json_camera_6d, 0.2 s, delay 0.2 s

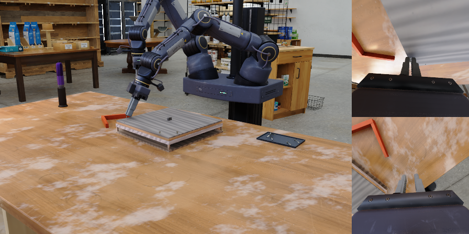R -180 -169 1638, -2 97 25, -18 -25 95, 21. L -187 -17 1374, -40 91 6, 44 25 -86, 5. Base. Camera 431, 0 -96 -27
{"right": {"position": [-0.180, -0.169, 1.638], "rotation": [-0.984, 0.024, -0.175, -0.176, -0.250, 0.952], "gripper": 0.021}, "left": {"position": [-0.187, -0.017, 1.374], "rotation": [0.803, 0.320, 0.503, 0.441, 0.249, -0.863], "gripper": 0.005}, "base": [0.000, 0.000, 0.000]}

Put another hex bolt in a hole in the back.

{"right": {"position": [-0.179, -0.170, 1.638], "rotation": [-0.984, 0.024, -0.176, -0.176, -0.250, 0.952], "gripper": 0.021}, "left": {"position": [-0.126, -0.035, 1.351], "rotation": [0.863, 0.320, 0.392, 0.355, 0.171, -0.919], "gripper": 0.010}, "base": [0.000, 0.000, 0.000]}
